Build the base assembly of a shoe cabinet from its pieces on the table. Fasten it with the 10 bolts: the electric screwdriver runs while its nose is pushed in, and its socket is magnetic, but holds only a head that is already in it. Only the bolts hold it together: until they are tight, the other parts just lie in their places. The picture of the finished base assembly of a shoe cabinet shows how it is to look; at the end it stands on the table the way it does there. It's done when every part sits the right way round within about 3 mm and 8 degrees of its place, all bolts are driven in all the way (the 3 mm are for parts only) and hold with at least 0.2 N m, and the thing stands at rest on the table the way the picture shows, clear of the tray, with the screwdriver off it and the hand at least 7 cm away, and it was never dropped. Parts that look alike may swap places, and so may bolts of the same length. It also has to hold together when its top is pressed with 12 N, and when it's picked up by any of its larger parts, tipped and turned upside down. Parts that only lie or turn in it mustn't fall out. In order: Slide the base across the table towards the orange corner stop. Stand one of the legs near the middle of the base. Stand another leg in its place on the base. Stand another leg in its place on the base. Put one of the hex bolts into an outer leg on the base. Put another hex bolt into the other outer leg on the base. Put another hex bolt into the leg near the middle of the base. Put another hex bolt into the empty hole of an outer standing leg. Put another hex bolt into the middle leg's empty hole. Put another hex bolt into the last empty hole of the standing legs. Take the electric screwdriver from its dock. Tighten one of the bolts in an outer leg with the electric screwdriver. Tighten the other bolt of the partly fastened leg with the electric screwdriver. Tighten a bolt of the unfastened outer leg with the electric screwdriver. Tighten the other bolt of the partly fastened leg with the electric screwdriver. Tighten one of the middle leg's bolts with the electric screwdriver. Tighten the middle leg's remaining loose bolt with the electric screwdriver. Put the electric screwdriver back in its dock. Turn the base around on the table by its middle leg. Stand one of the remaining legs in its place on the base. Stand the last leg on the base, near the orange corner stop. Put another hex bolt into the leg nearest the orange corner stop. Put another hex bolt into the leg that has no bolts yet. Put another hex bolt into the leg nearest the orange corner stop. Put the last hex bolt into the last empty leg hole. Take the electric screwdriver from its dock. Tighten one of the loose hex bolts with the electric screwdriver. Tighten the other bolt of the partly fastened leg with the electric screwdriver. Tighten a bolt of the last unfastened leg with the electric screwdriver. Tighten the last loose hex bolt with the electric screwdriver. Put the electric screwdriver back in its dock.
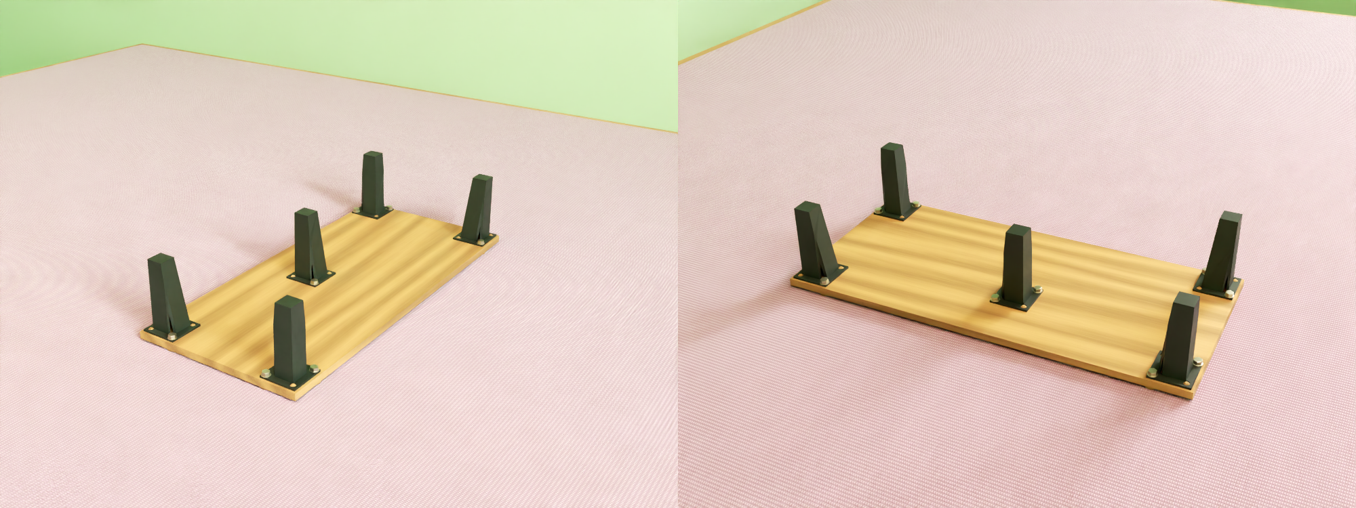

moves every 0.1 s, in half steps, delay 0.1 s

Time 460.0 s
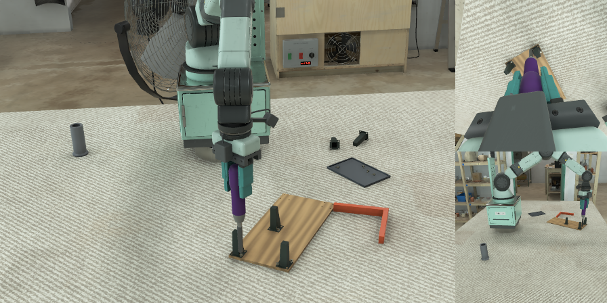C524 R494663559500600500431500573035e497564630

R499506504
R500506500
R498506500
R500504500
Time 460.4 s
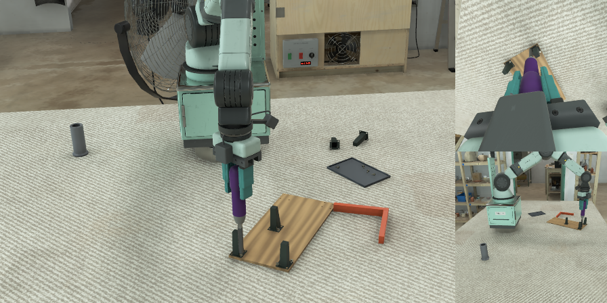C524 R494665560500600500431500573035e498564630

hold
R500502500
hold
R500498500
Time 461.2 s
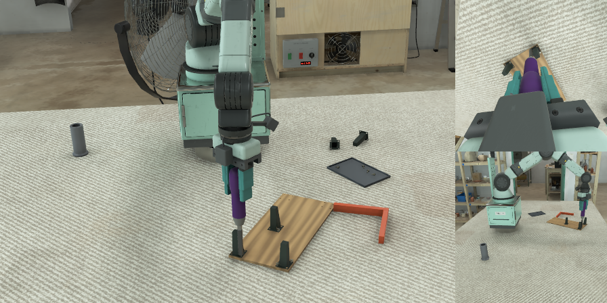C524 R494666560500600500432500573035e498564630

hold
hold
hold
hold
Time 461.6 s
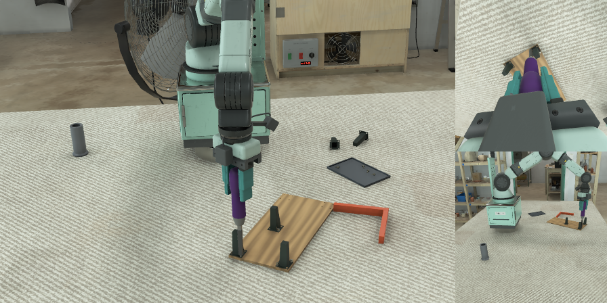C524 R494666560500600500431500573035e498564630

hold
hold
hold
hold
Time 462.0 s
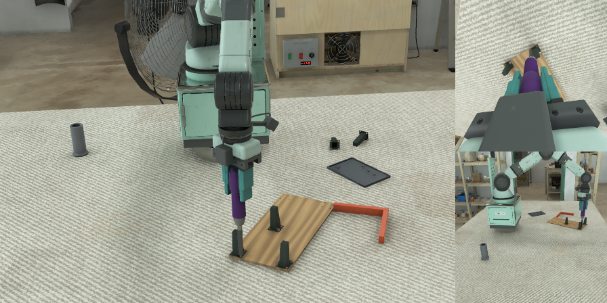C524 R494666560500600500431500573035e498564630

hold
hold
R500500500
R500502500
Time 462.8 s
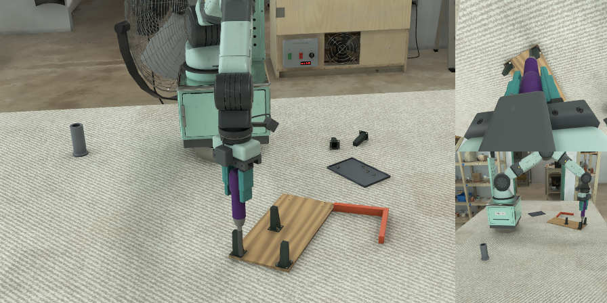C524 R494666560500600500432500573035e498564630

R500506500502500498500
R500508500
hold
R502508502
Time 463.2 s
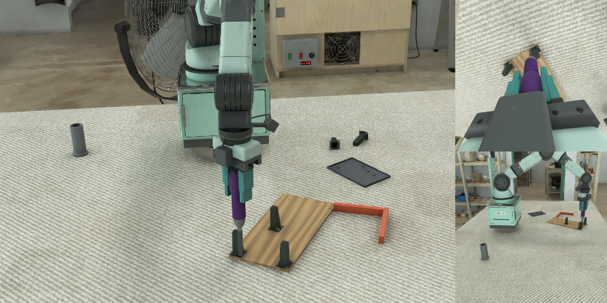C524 R494666560500600500432500573035e498565630

R502510502
hold
hold
R500508502
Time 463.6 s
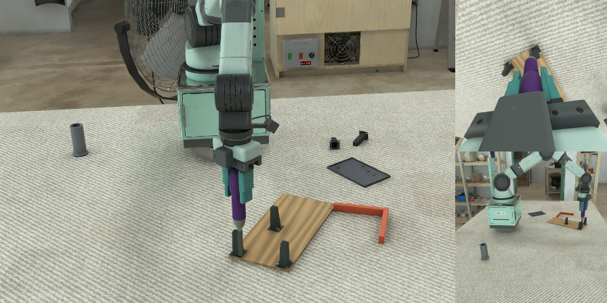C524 R494667560500600500432500573035e498565630

hold
hold
hold
hold
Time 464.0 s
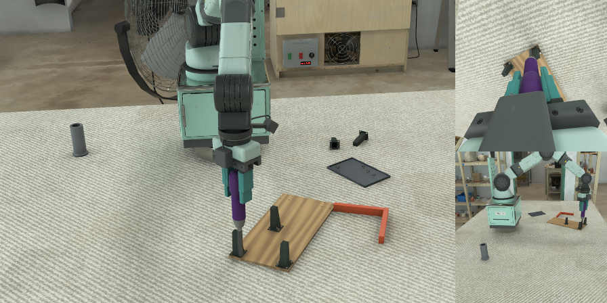C524 R494667560500600500432500573035e498565630

hold
hold
hold
hold
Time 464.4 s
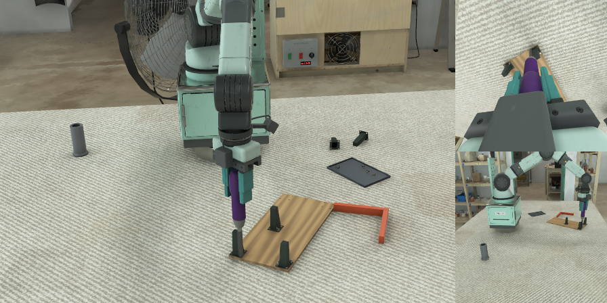C524 R494667560500600500431500573035e498565630

hold
hold
hold
R502508502
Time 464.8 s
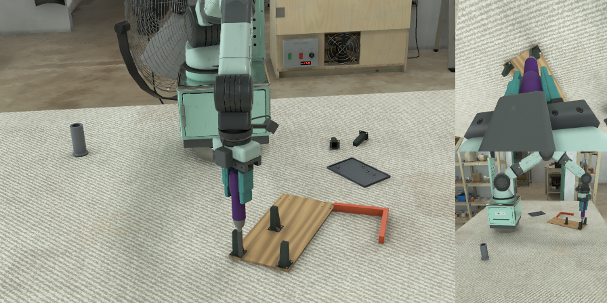C524 R494667560500600500431500573035e498565630

R502510502
hold
R502510502
hold
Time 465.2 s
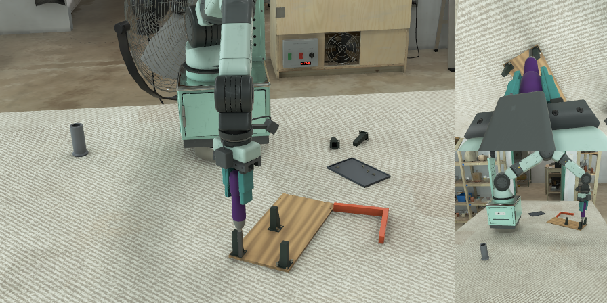C524 R494667560500600500431500573035e498565629

hold
hold
hold
R502510502
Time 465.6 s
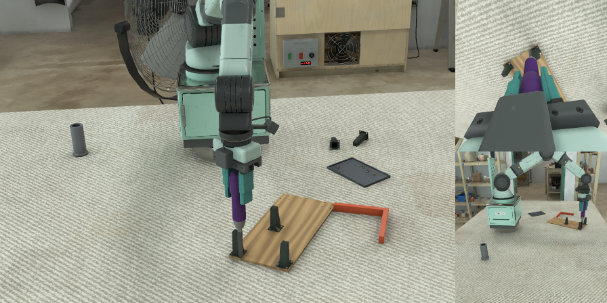C524 R494667560500600500431500573035e498565629

hold
hold
hold
hold
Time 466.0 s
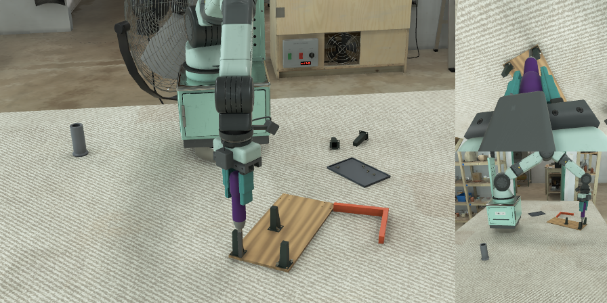C524 R494667560500600500431500573035e498565629

hold
hold
hold
hold
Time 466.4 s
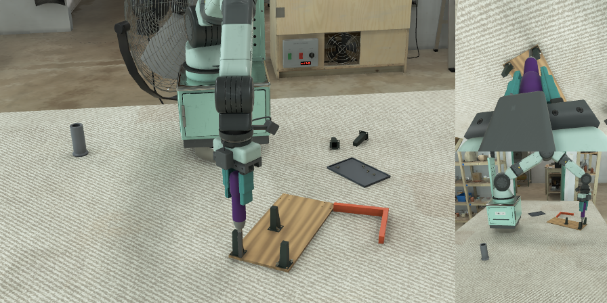C524 R494667560500600500431500573035e498565629

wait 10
R502504502
R502498502
R512496502501500504500
R531500500503500519500
R549502497506500532500
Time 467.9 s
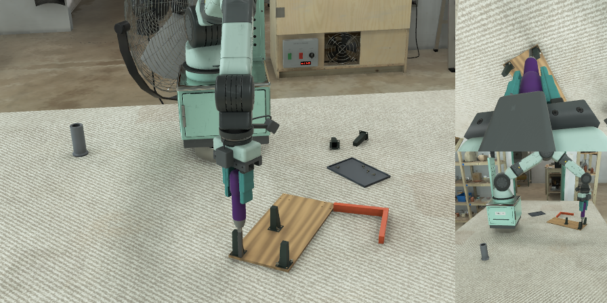C524 R494667560498600500432499573035e499565630

R556506494505500538500
R554510492505500538500
R551512491505500538500
R542510492504500531500
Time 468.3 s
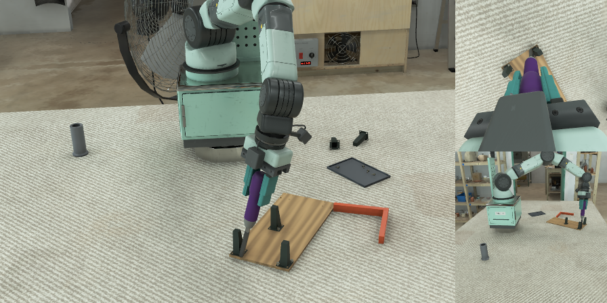C524 R504668559473596504434479572035e515575630

R525502495503500519500
R509492496
R501482494500500502500
R499480496
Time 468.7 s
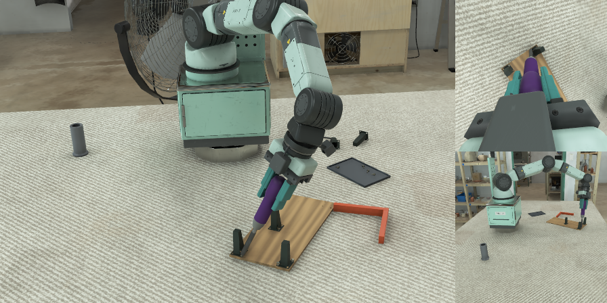C524 R510669558458591506439467572035e522586630

R501486496
R500494498500500502500
hold
hold
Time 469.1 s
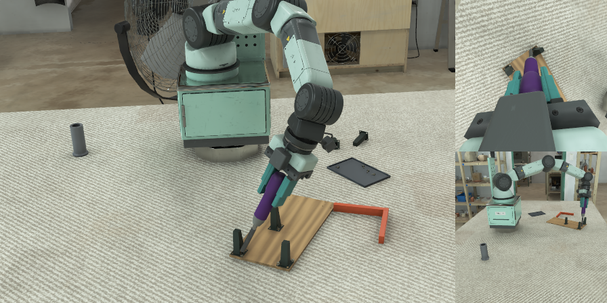C524 R510666558458591506439467572035e521586630

hold
hold
hold
hold
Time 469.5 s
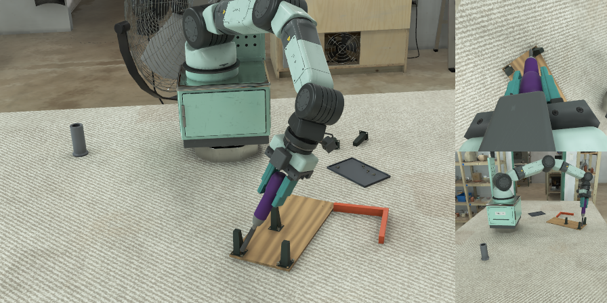C524 R510666558458590506439467572035e522586630

hold
hold
hold
hold
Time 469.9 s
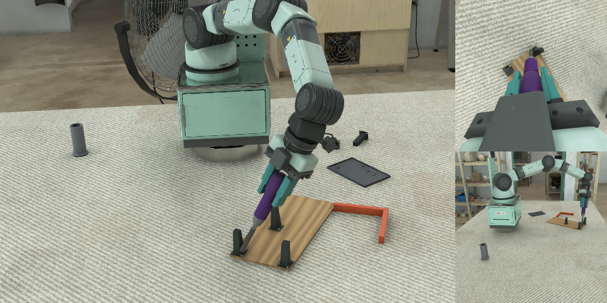C524 R510666558458590506439467572035e522586630

hold
hold
hold
hold
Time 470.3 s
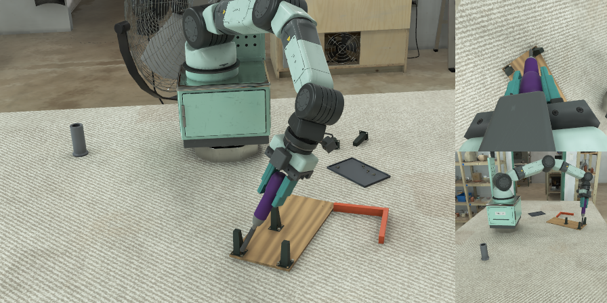C524 R510666558458590506439467572035e522586630

hold
hold
hold
hold
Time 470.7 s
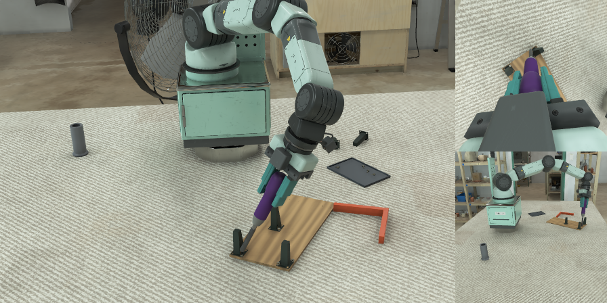C524 R510666558458590506439467572035e522586630

hold
hold
hold
hold
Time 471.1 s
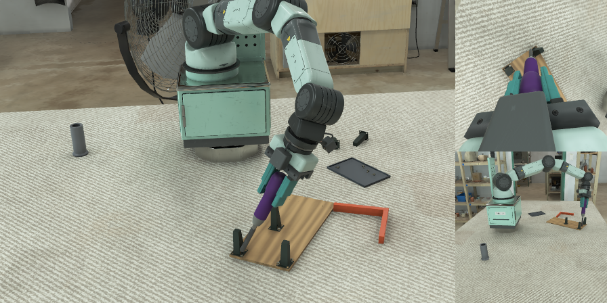C524 R510666558458590506439467572035e522586630

hold
hold
hold
hold
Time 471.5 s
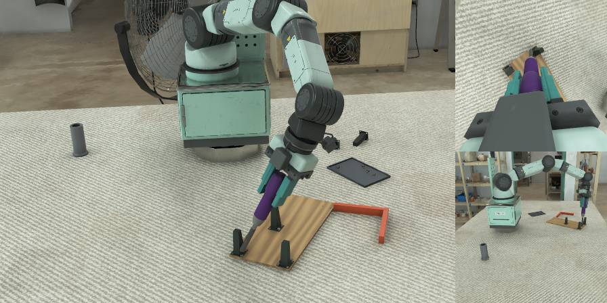C524 R510666558458590506439467572035e522586630

hold
hold
hold
hold
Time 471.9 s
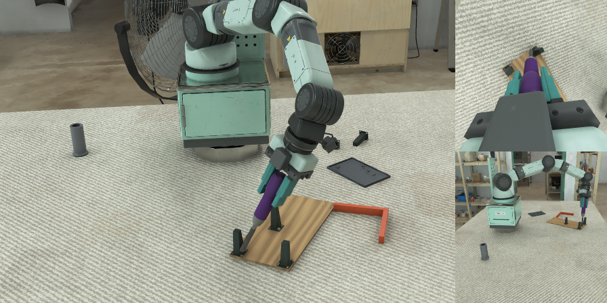C524 R510666558458590506439467572035e522586630

hold
hold
hold
hold
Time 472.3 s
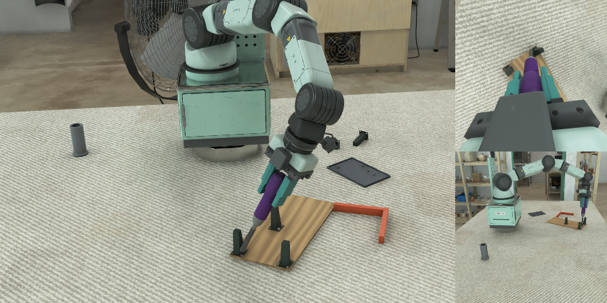C524 R510666558458590506439467572035e522586630

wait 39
R500494498
R503486496
R505464493
R509440485500498498500
R510432481503490493500
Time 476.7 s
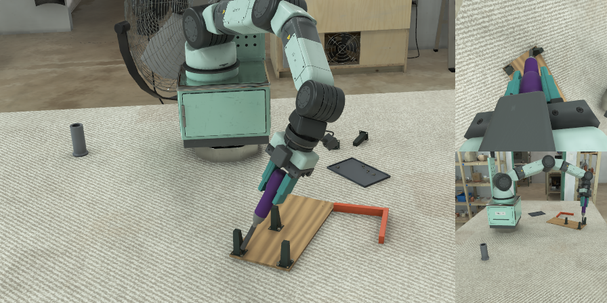C524 R510664557458590506439466572035e521585630

R505448483507482487500
R499470486507474483500
R496488487508470479500
R496498489508468477500
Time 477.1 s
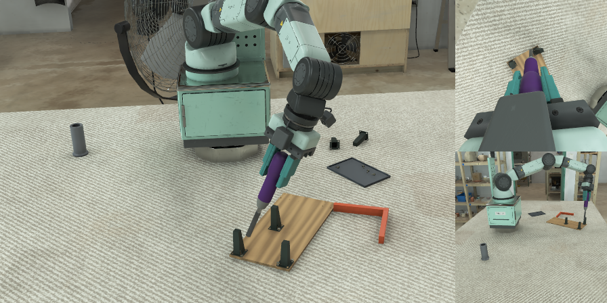C524 R511653553465593505428470563035e517581629

R496500491506468477500
R496498491504468476500
R495500493504468478500
R493500493504466478500
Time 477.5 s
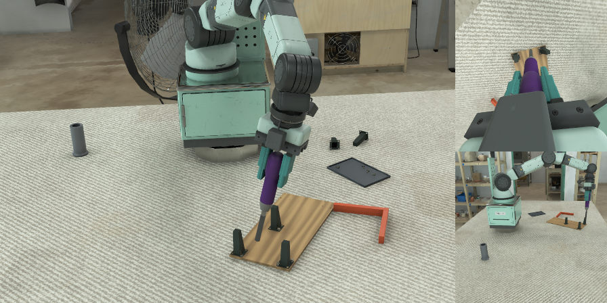C524 R511653551480598503412481543035e510576628

R496498491502466478500
R498502491500470480500
R501514494499472484500
R506528499498480487500
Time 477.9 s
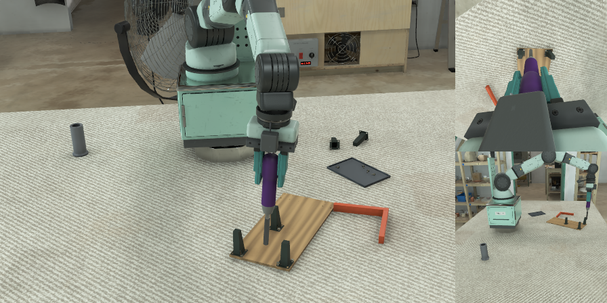C524 R510653550494600501403494521035e503572627

R514540503499490494500
R515538505500496498500
R509528504
R504512501
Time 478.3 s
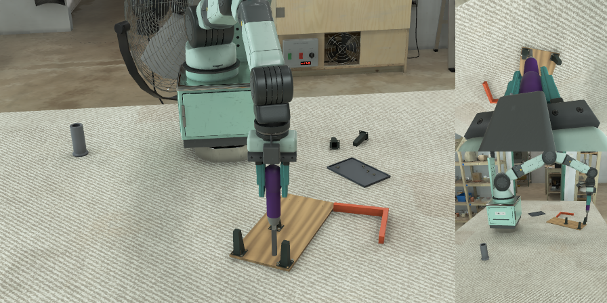C524 R512661550500600500401500512035e501574626

R502504500
hold
hold
hold
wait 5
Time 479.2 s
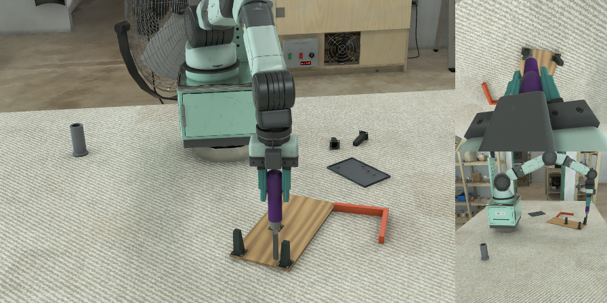C524 R512662550500600500401500512035e501575626

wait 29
R504500501
R506504503
R507506505
R505506505
R504506501
